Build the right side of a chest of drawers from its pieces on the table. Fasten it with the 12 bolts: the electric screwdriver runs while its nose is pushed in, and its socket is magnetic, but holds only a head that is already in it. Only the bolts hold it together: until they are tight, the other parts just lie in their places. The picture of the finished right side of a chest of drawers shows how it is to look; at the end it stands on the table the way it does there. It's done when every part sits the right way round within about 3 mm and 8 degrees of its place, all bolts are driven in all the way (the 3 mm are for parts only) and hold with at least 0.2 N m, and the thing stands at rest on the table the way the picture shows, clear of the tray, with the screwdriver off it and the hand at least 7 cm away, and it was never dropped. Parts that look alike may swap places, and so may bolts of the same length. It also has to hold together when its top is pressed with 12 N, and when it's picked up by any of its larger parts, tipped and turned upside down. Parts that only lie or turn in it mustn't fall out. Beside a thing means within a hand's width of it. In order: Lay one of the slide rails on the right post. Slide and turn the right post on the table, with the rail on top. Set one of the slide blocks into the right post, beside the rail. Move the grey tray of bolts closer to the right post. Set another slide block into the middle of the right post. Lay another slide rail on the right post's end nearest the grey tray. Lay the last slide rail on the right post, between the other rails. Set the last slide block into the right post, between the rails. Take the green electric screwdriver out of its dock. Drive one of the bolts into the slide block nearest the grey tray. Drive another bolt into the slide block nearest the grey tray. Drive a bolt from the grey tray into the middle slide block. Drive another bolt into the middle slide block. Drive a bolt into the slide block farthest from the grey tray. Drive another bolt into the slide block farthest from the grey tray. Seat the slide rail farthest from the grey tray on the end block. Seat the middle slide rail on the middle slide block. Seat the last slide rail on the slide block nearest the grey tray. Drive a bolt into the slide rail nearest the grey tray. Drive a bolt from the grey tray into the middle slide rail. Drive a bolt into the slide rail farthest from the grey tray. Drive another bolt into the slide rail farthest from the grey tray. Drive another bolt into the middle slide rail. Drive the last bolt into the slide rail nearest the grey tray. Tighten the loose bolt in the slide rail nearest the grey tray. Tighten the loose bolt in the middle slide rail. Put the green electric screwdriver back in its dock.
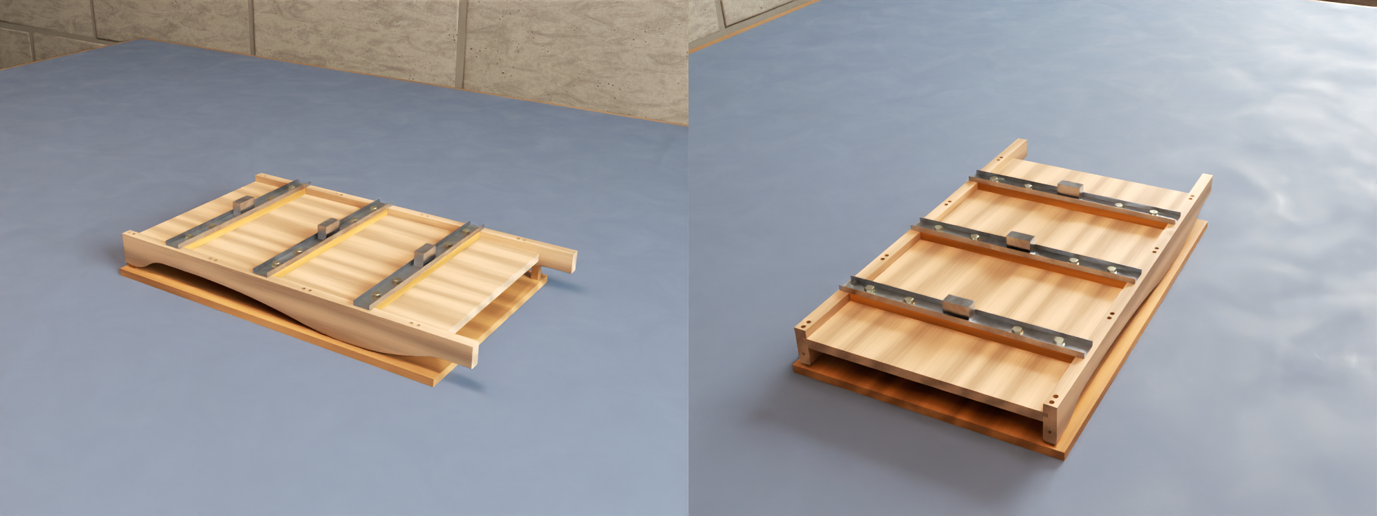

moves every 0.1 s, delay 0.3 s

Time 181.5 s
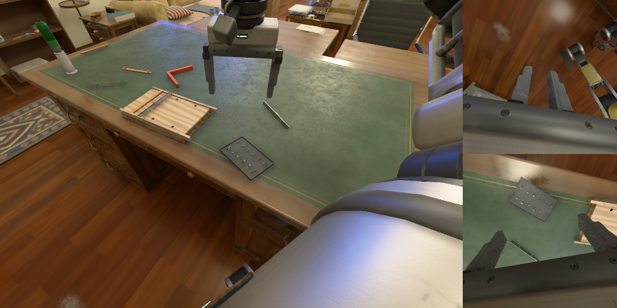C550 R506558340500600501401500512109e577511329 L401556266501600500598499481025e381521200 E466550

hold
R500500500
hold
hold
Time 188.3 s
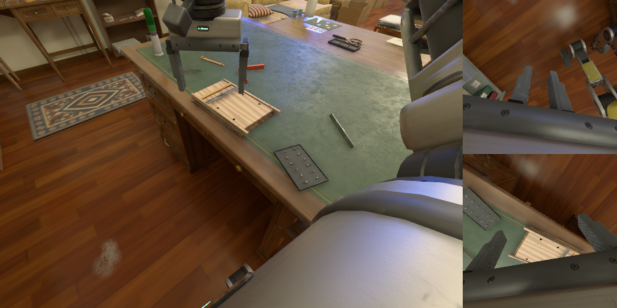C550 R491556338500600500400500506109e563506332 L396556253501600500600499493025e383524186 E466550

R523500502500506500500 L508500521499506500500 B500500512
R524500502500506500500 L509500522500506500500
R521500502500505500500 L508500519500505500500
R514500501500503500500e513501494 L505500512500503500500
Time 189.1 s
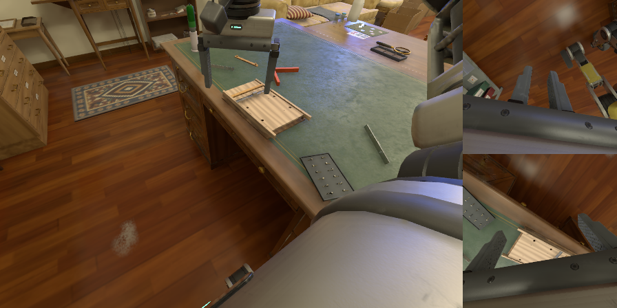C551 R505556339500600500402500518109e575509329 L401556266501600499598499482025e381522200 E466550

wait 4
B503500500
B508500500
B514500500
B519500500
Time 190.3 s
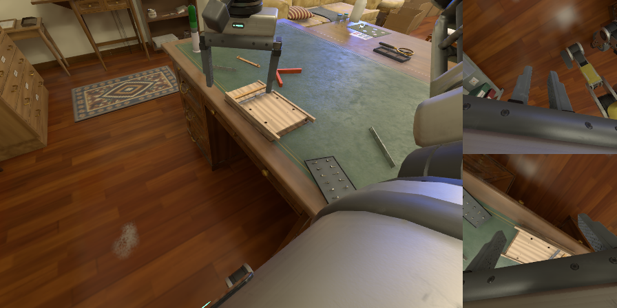C550 R505555339500600500402500518109e576508329 L401556266501600500598499482025e381522200 E466550

B543500501
B546500501
B550500500
B554500500
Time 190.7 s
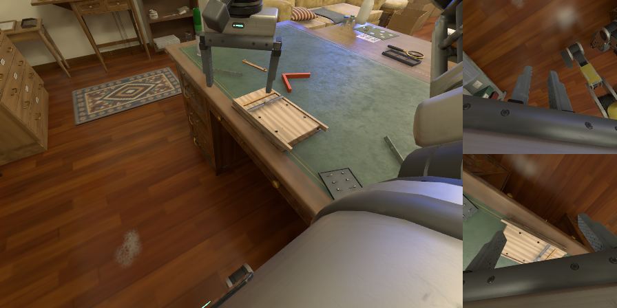C550 R505555339500600500402500518109e576508329 L401556266501600500598499482025e381522200 E466550

B558500500
B561500500
B564500500
B567500501
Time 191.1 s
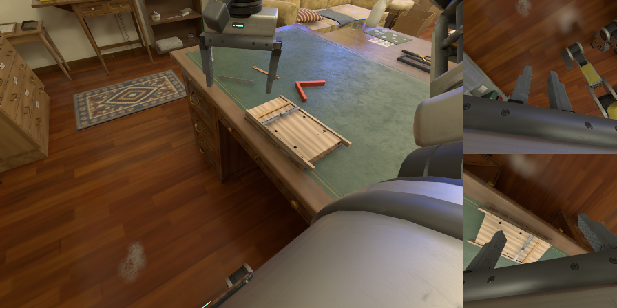C550 R505555339500600500402500518109e576508329 L401556266501600500598499482025e381522200 E466550

R499500500 B569500501
B570500501
R500500500 B571500500
R501500500 B573500500
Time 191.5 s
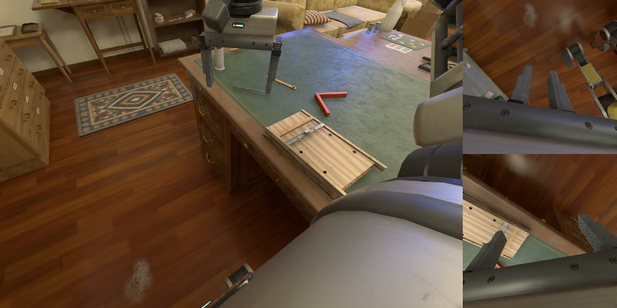C550 R505555339500600500402500518109e576508329 L401556266501600500598499482025e381522200 E466550

B574500500
B574500501
B574500501
B574500500
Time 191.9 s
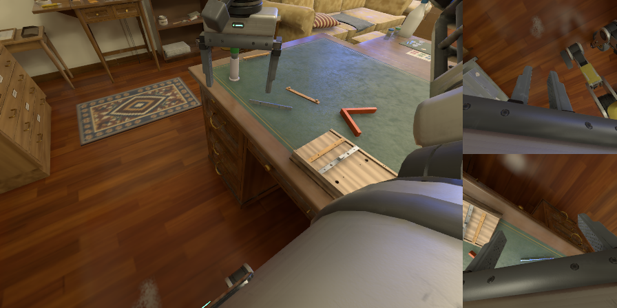C550 R505555339500600500402500518109e576508329 L401556266501600500598499482025e381522200 E466550

B573500500
B572500500
B571500501
B569500501
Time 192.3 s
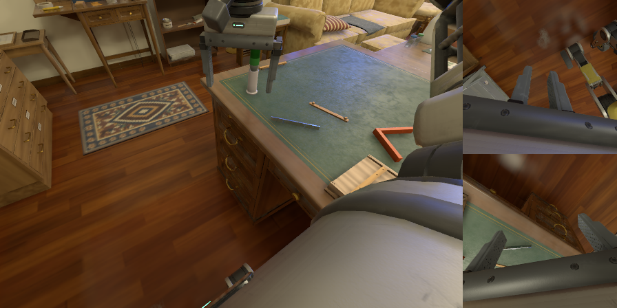C550 R505555339500600500402500518109e576508329 L401556266501600500598499482025e381522200 E466550

B567500500
B564500500
B561500500
B558500501
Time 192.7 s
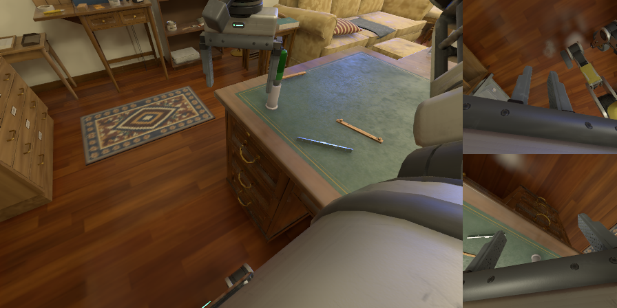C551 R505555339500600500402500518109e576508329 L401556266501600500598499482025e381522200 E466550

B555500500
B552500500
B548500500
B543500501
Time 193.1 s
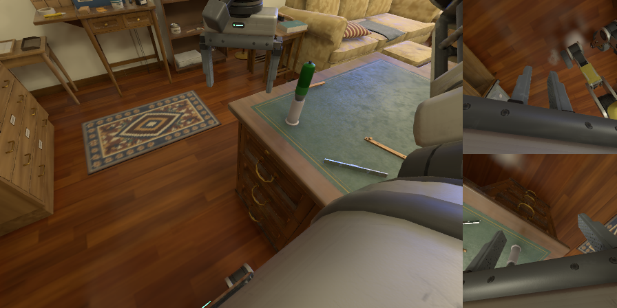C551 R505555339500600500402500518109e576508329 L401556266501600500598499482025e381522200 E466550

B539500501
B534500500
B530500500
B525500500
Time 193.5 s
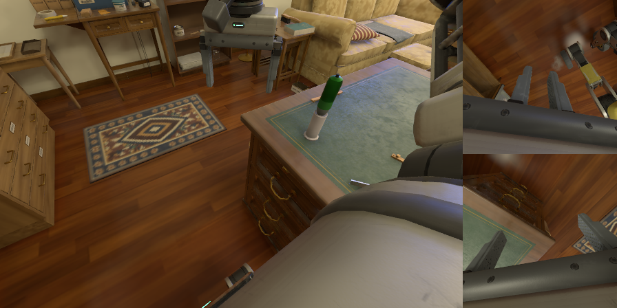C551 R505555339501600500402500518109e576508329 L401556266501600500598499482025e381522200 E466550

B520500500
B514500500
B509500500
hold
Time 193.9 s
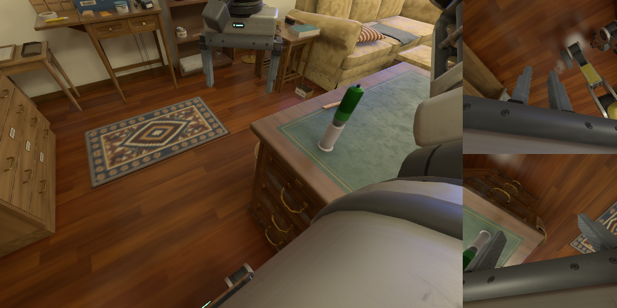C551 R505555339501600500402500518109e576508329 L401556266501600500598499482025e381522200 E466550

hold
hold
hold
hold
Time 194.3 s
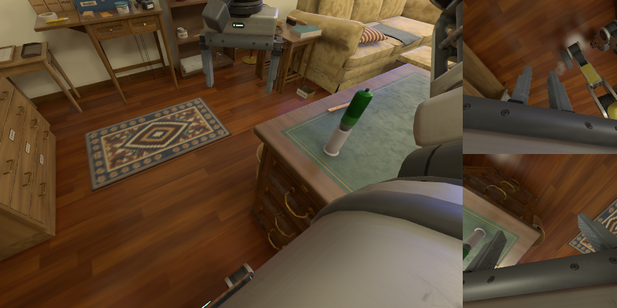C551 R505555339501600500402500518109e576508329 L401556266501600500598499482025e381522200 E466550

hold
hold
hold
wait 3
B501500498
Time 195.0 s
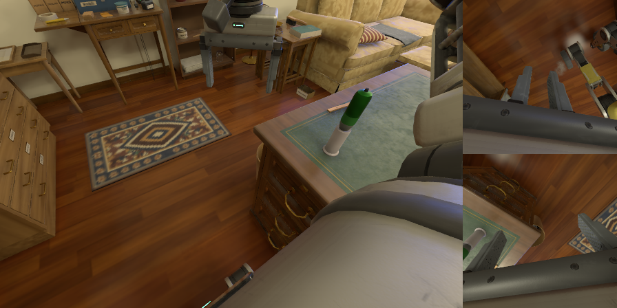C550 R505555339500600500402500518109e576508329 L401556266501600500598499482025e381522200 E466550

R503500500500501500500 L501500503500501500500 B508500490
R509500500500502500500 L504500509500502500500 B520500477
R517501501500504500500 L507501517500504500500 B533499462
R521502501500506500500 L508501522499506500500 B544498449
R522501500500506500500 L509500521499506500500 B552497439
R520500499499505500500 L508500518500505500500 B557496432
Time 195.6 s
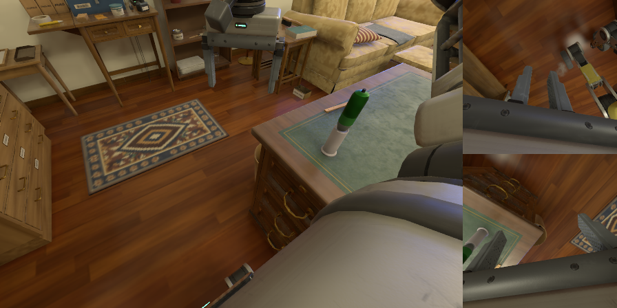C550 R507555339500600501402500519109e577509329 L401556268501600500598499480025e381522203 E466550

R515500499499504500500 L506501514500504500500 B560496428
R510500499 L505500509 B559496429
R504500499500501499500 L502500504501501500500 B556496432
R499500499 L500500498501500500500 B551497439
